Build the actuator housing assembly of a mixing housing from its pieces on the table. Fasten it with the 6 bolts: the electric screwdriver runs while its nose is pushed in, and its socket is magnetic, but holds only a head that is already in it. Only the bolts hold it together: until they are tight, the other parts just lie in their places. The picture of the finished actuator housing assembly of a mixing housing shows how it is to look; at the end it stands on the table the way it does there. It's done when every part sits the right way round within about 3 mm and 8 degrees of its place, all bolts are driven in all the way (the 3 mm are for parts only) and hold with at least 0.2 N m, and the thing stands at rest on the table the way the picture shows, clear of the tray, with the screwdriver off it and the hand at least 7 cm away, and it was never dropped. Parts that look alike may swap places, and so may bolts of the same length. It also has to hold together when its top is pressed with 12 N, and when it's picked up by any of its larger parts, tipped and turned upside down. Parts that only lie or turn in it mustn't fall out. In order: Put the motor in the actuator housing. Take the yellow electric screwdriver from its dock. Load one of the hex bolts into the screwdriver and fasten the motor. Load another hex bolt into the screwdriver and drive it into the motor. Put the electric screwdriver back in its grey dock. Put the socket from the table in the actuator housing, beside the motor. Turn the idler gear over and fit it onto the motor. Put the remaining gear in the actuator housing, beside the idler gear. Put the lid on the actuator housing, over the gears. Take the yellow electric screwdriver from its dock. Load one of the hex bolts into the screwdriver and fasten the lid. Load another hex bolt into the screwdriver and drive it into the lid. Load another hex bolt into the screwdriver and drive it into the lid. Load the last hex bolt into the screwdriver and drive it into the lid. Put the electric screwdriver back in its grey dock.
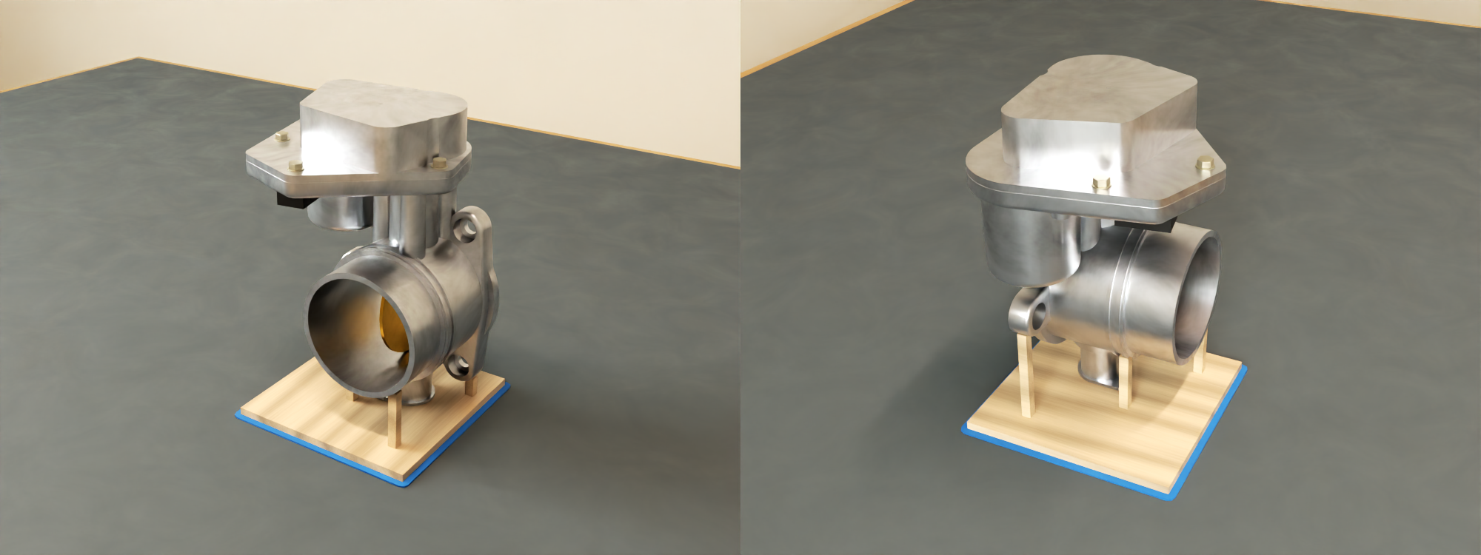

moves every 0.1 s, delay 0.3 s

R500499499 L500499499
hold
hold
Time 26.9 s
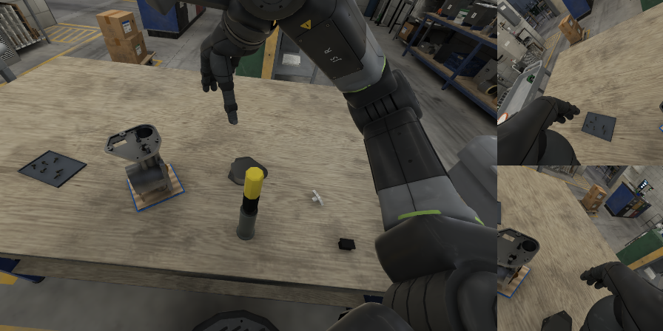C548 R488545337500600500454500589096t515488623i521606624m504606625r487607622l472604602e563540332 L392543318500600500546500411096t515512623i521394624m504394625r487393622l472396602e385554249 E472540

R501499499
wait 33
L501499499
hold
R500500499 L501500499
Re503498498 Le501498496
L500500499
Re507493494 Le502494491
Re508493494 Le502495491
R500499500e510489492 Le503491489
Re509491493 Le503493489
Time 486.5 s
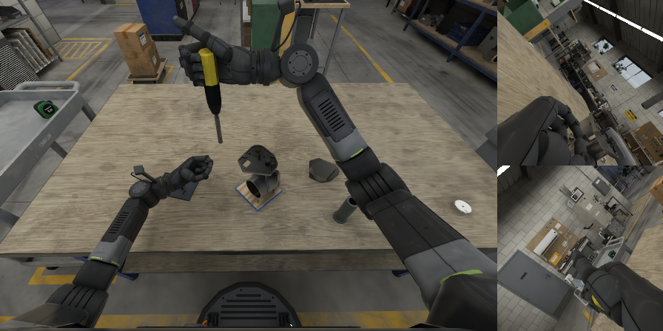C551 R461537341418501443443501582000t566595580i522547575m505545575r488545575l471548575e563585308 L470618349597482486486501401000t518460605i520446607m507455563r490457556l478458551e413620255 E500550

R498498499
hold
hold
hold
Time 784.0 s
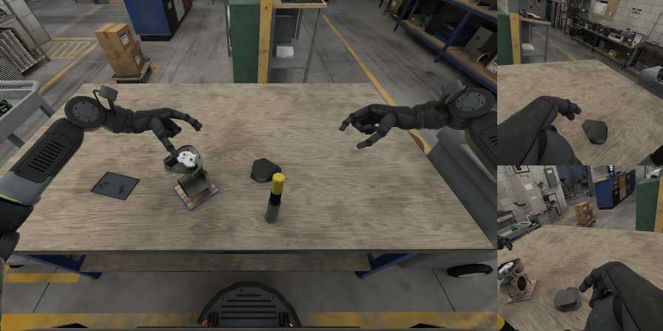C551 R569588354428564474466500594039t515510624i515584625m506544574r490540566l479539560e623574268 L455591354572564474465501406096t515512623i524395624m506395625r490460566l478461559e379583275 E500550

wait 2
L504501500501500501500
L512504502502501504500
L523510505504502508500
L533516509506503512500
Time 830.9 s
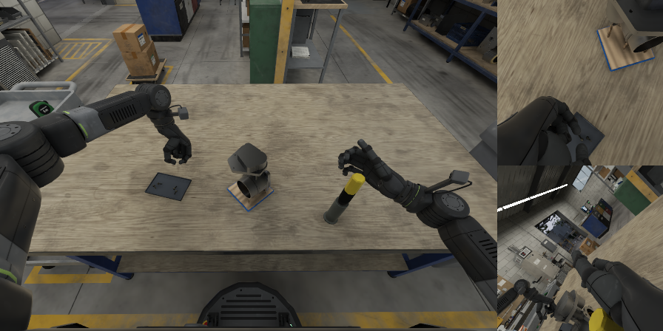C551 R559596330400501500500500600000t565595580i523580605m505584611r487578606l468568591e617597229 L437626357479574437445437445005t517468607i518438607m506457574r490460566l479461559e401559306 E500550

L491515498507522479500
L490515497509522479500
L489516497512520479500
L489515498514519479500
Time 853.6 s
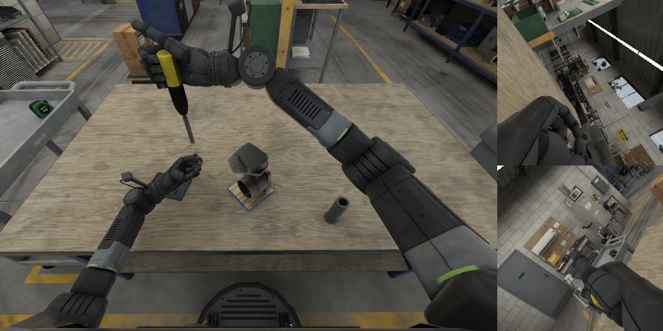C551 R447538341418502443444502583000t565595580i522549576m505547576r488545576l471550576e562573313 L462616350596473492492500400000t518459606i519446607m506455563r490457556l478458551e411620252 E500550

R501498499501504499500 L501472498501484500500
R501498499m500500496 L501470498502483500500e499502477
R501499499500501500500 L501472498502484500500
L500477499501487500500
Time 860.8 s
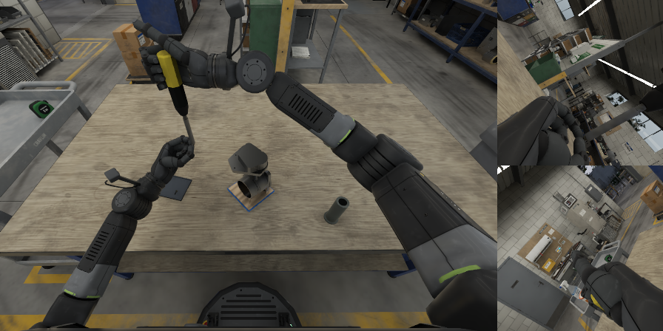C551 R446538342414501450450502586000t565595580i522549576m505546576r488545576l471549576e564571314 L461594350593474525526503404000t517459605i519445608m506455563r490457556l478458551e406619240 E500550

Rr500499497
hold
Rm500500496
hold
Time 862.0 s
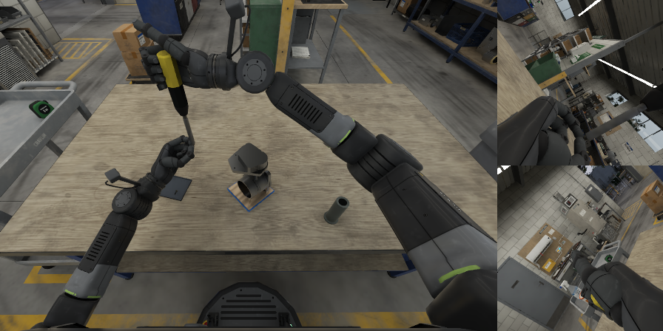C551 R446538342414501450450502586000t565595580i522549576m505546576r488545576l471549576e564571314 L461595350593474525526503404000t518459605i519445608m506455563r490457556l478458551e406620240 E500550

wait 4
Li501505497
hold
hold
hold
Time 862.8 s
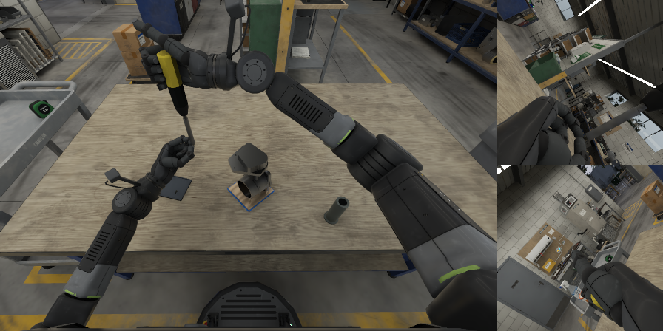C551 R446538342414501450450502586000t565595580i522549576m505546576r488545576l471549576e564571314 L461595350593474525526503404000t518459605i519445608m506455563r490457556l478458551e406620240 E500550

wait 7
Lt500496498
hold
Lt501496498
hold
hold
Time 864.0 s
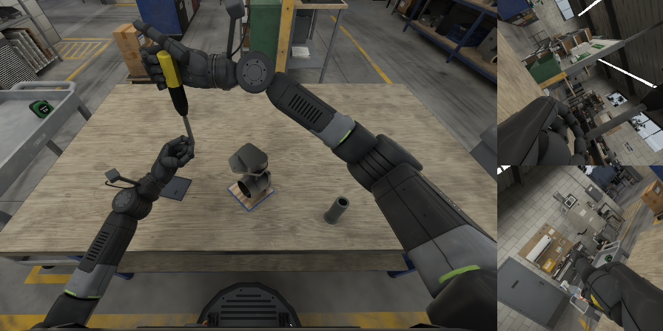C551 R446538342414501450450502586000t565595580i522549576m505546576r488545576l471549576e564571314 L461595350593474525526503404000t518459605i519445608m506455563r490457556l478458551e406620240 E500550

hold
hold
hold
hold
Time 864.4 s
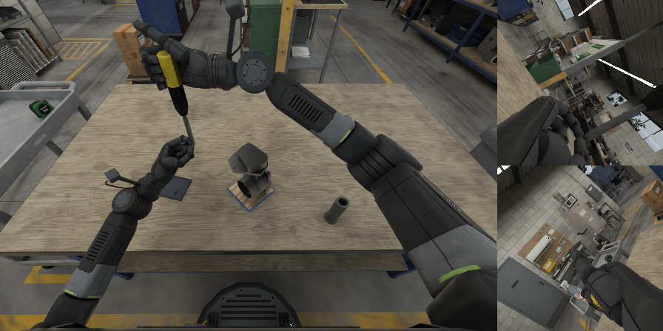C551 R446538342414501450450502586000t565595580i522549576m505546576r488545576l471549576e564571314 L461595350593474525526503404000t518459605i519445608m506455563r490457556l478458551e406620240 E500550

hold
hold
hold
hold
hold
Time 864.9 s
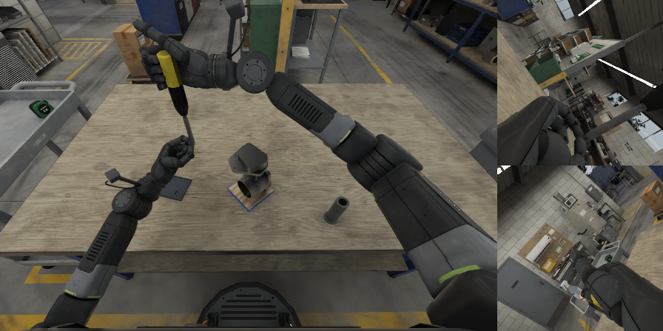C551 R446538342414501450450502586000t565595580i522549576m505546576r488545576l471549576e564571314 L461595350593474525526503404000t518459605i519445608m506455563r490457556l478458551e406620240 E500550

hold
hold
hold
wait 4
Li501505496
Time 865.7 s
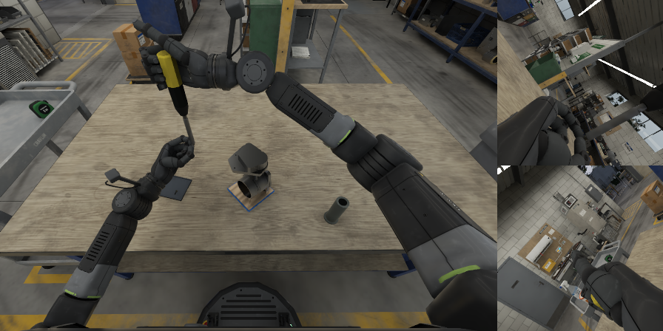C551 R446538342414501450450502586000t565595580i522549576m505546576r488545576l471549576e564571314 L461595350593474525526503404000t518459605i519445608m506455563r490457556l478458551e406620240 E500550

hold
hold
Lt501496498i500505497
hold
hold
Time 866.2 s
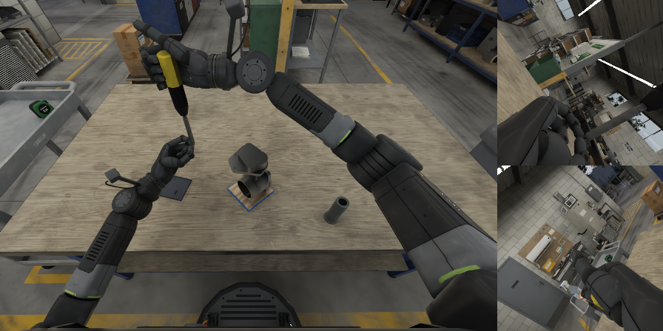C551 R446538342414501450450502586000t565595580i522549576m505546576r488545576l471549576e564571314 L461595350593474525526503404000t519459605i520445608m506455563r490457556l478458551e406620240 E500550

hold
hold
hold
L501498499
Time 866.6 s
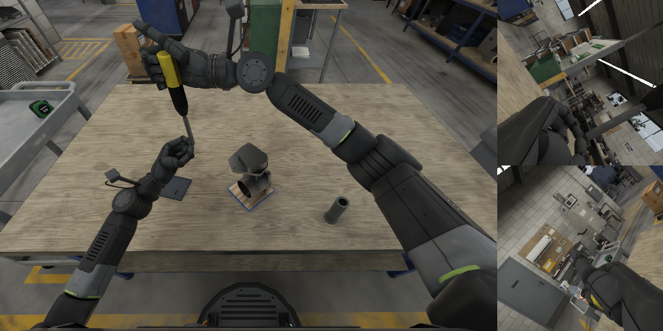C551 R446538342414501450450502586000t565595580i522549576m505546576r488545576l471549576e564571314 L461595350593474525526503404000t519459606i519446607m506455563r490457556l478458551e406620240 E500550

hold
L501497499
hold
hold
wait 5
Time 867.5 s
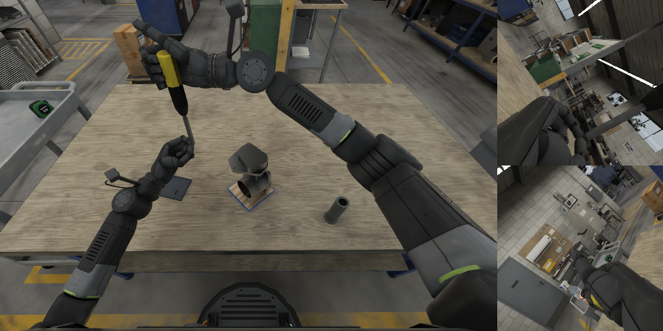C551 R446537342414501450450502586000t565595580i522549576m505546576r488545576l471549576e564571314 L461594350593474525526503404000t518459606i519446607m506455563r490457556l478458551e406619240 E500550

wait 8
Li501504498
hold
hold
hold
hold
Lt501495497
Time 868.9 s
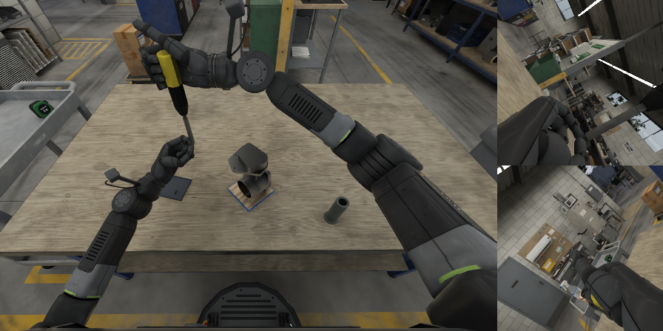C551 R446538342414502450450502586000t565595580i522549576m505546576r488545576l471549576e564571314 L461594350593474525526503404000t518459606i519446607m506455563r490457556l478458551e406619240 E500550

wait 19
L501500499
L501503499500501501500
L501510499500503501500
Rr500500496 L501517499499507500500
L502523500499510500500
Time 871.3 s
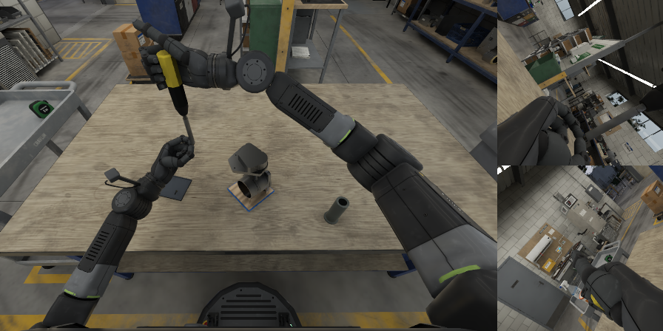C551 R446538342414502450450502586000t565595580i522549576m505546576r488545576l471549576e564571314 L461594350593474524526503404000t518459606i519446607m506455563r490457556l478458551e406620240 E500550

L503526500499513500500
L504529500499515500500
L503530500499516500500
L502528500499515500500
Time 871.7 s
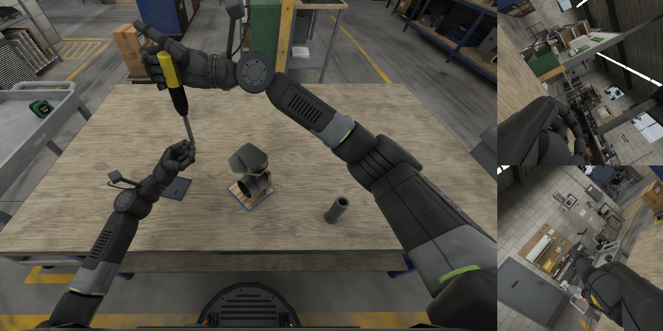C551 R446538342414501450450502586000t565595580i522549576m505546576r488545576l471549576e564571314 L461600350595475517519502402000t518459606i519446607m506455563r490457556l478458551e408620242 E500550

L501523500499513500500
L501516499499509500500
hold
hold
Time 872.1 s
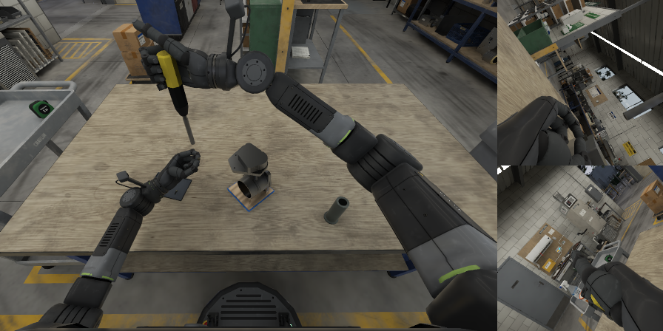C551 R446538342414501450450502586000t565595580i522549576m505546576r488545576l471549576e564571313 L462613350596474496497501400000t518459606i519446607m506455563r490457556l478458551e411620251 E500550

hold
hold
L501499500
hold
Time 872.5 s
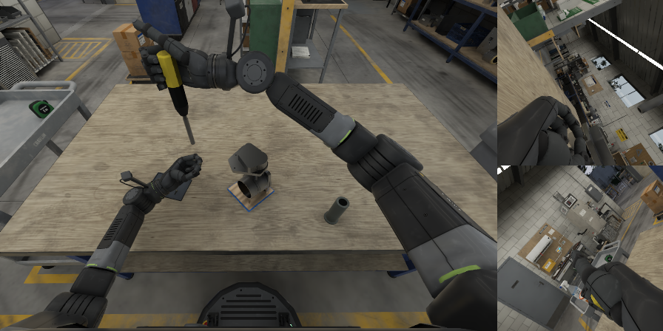C551 R446538342414501450450502586000t565595580i522549576m505546576r488545576l471549576e564571313 L462616349596474491491500400000t518459606i519446607m506455563r490457556l478458551e411620253 E500550

hold
hold
hold
hold
hold
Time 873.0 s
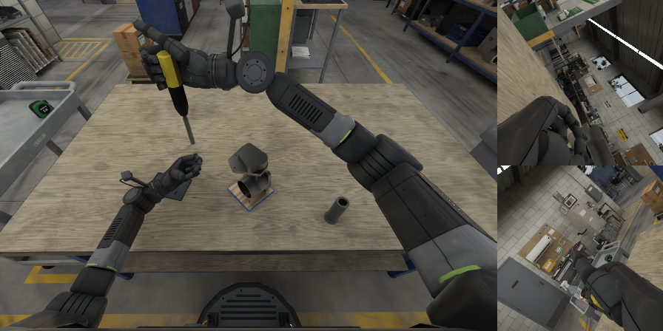C551 R446538342414501450450502586000t565595580i522549576m505546576r488545576l471549576e564571313 L462616350596474491491500400000t518459606i519446607m506455563r490457556l478458551e411620253 E500550

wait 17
Lt502494497
hold
hold
hold
hold
hold
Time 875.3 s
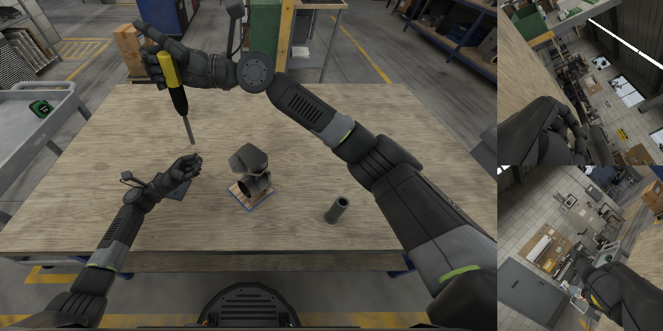C551 R446538342414501450450502586000t565595580i522549576m505546576r488545576l471549576e564571313 L462616350596474491491500400000t519459606i519446608m506455563r490457556l478458551e411620253 E500550

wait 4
R501498500501503499500 L501494498501497499500
R500498502501508499500e511485503 L501488498501494498500
R500498502501511499500 L501481498500489497500
R500499501500511500500 L501475498500486496500e503505477
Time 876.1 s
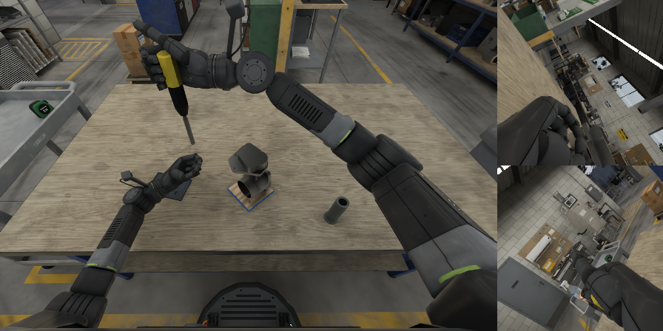C551 R446538342414501450450502586000t565595580i522549576m505546576r488545576l471549576e564571313 L462616350596474491491500400000t519459606i519446607m506455563r490457556l478458551e411620253 E500550

R500498501500508500500e504494501 L500471497500484495500i500503499
R500498500l500499499 L500471497501483495500
L500475498501485496500t501494496
L500481499501488496500
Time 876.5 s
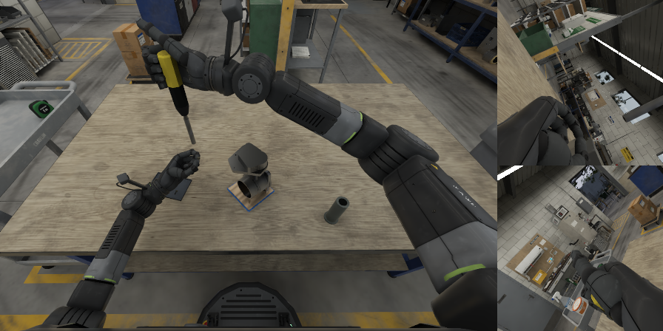C551 R445538344407501463463502593000t565595580i522549576m505546576r488545576l471549576e568566314 L462607350595469508509501400000t519459606i519446608m506455563r490457556l478458551e412622245 E500550

Rm500500496 L501488499500493497500
L501494499
L501497499
hold
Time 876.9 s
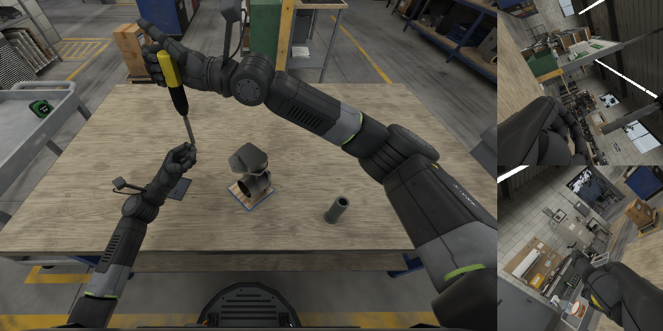C551 R445537344407501464464502593000t565595580i522549576m505546576r488545576l471549576e568566315 L461600350590464523525500403000t519459606i519445608m506455563r490457556l478458551e416624239 E500550

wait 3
Li501504498
hold
hold
Lt500495496
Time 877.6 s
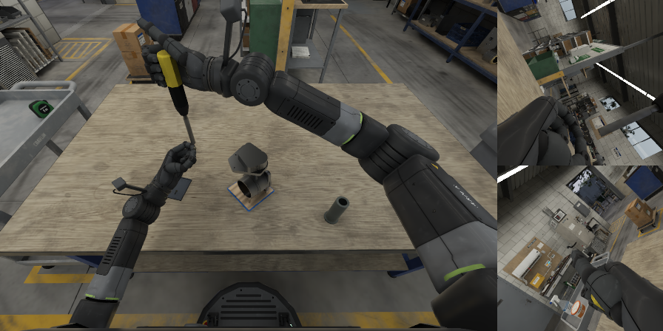C551 R445538344407501464464502593000t565595580i522548576m505546576r488545576l471549576e568566315 L461599350590464524525500403000t519459606i519446608m506455563r490457556l478458551e416624239 E500550

hold
hold
hold
hold
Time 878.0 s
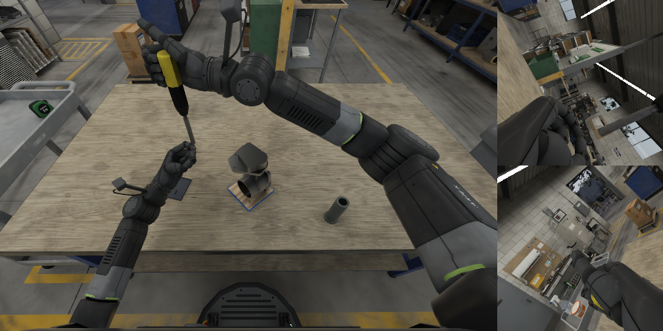C551 R445538344407501464464502593000t565595580i522548576m505546576r488545576l471549576e568566314 L461599350590464524525500403000t519459606i519446608m506455563r490457556l478458551e416624239 E500550

hold
hold
hold
hold
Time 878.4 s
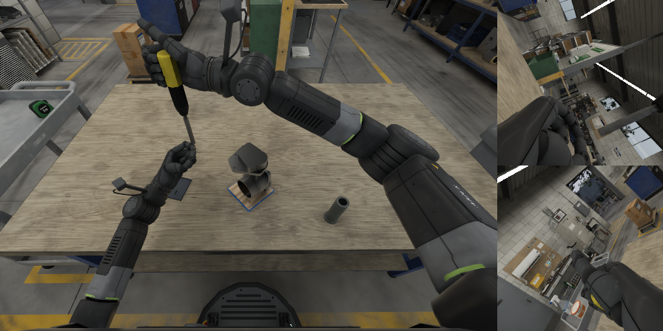C551 R445538344407501464464502593000t565595580i522548576m505546576r488545576l471549576e568566314 L461599350590464524525500403000t518459605i519446608m506455563r490457556l478458551e416624239 E500550

hold
hold
hold
hold
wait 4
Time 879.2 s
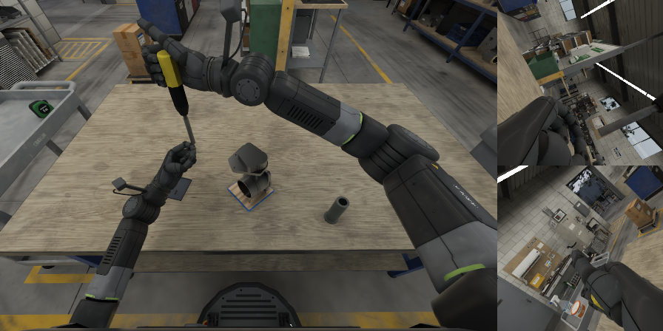C551 R445538344407501464464502593000t565595580i522548576m505546576r488545576l471549576e568566314 L461599350590464524525500403000t518459605i519446608m506455563r490457556l478458551e416624239 E500550

hold
hold
hold
hold
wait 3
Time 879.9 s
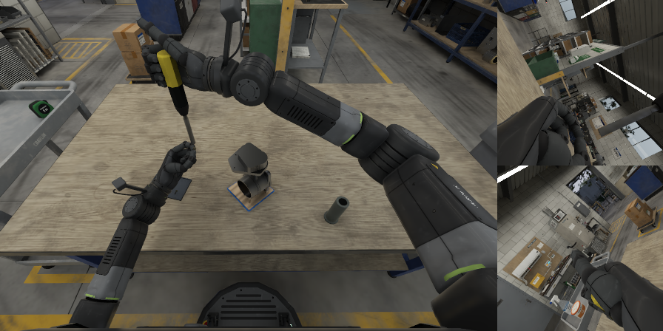C551 R445538344407501464464502593000t565595580i522548576m505546576r488545576l471549576e568566314 L461599350590464524525500403000t518459605i519446608m506455563r490457556l478458551e416624239 E500550

hold
hold
hold
hold
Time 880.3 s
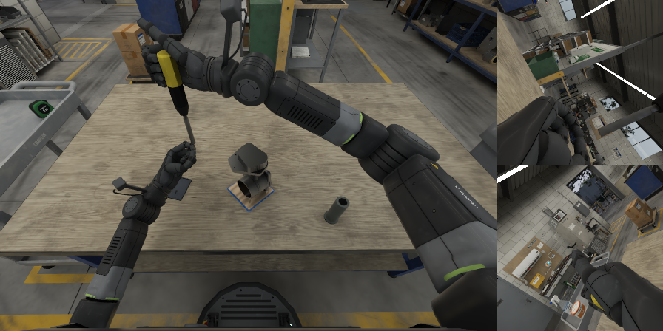C551 R445538344407501464464502593000t565595580i522548576m505546576r488545576l471549576e568566314 L461599350590464524525500403000t518459605i519446608m506455563r490457556l478458551e416624239 E500550

hold
hold
hold
hold
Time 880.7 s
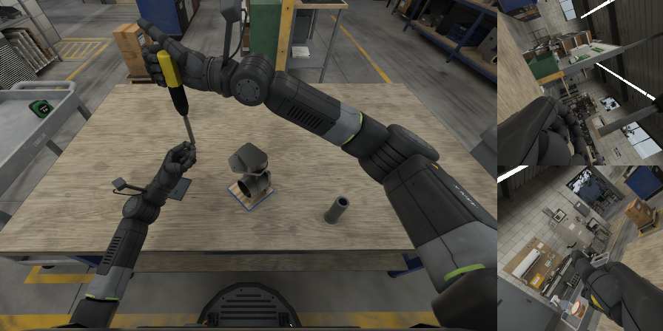C551 R445538344407501464464502593000t565595580i522548576m505546576r488545576l471549576e568566314 L461599350590464524525500403000t518459605i519446608m506455563r490457556l478458551e416624239 E500550

hold
hold
hold
hold
hold
hold
hold
hold
hold
hold
hold
hold
hold
hold
hold
hold
hold
hold
Lt501495497
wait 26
Lt501496498
hold
hold
hold
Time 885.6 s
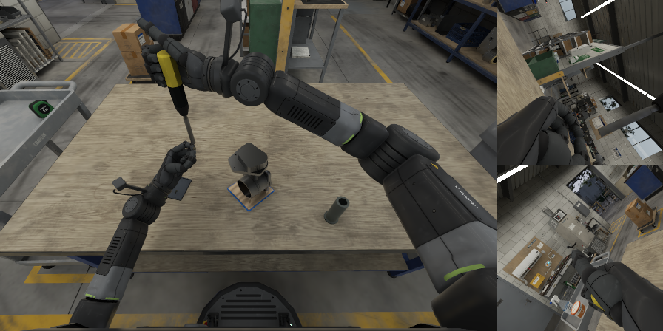C551 R445538344407501464464502593000t565595580i522548576m505546576r488545576l471549576e568566314 L461599350590464524525500403000t518459605i519446608m506455563r490457556l478458551e416624239 E500550

hold
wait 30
Li500504497
hold
L501498499500499501500
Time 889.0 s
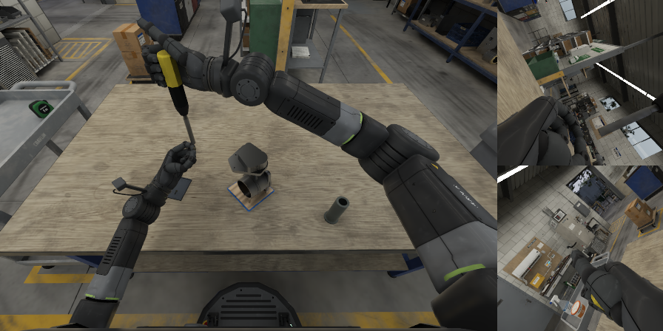C551 R445538344407501464464502593000t565595580i522548576m505546576r488545576l471549576e568566314 L461599350590464524525500403000t518459605i519446608m506455563r490457556l478458551e416624239 E500550

L501496499500496501500i501504498
L501494498499493501500
L502492498499490500500
L502491498499491500500
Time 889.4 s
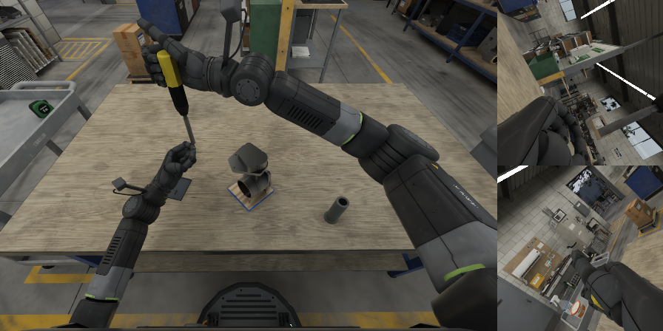C551 R445538344407501464464502593000t565595580i522548576m505546576r488545576l471549576e568566314 L461599350590464524526500403000t519459605i519446607m506455563r490457556l478458551e416624238 E500550

L502490498499493500500t500495498
L502491499
L501495499
Lt500496497
